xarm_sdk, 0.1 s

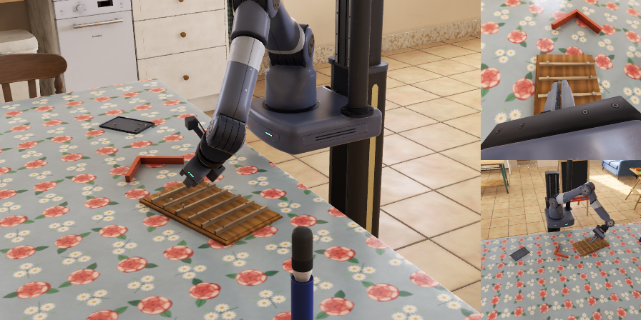R 469 246 79, 13 -68 -72, -85 -44 27, 6. Base. Camera 1000 1652 773, -39 -83 -40, -90 44 -3
arm.set_servo_cartesian([469.1, 245.6, 79.4, 159.1, -39.7, -48.7])
arm.set_gripper_position(46)
base.move(0.0, 0.0, 0.0)

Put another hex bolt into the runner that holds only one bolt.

arm.set_servo_cartesian([471.7, 287.5, 77.2, 172.0, -41.6, -62.9])
arm.set_gripper_position(0)
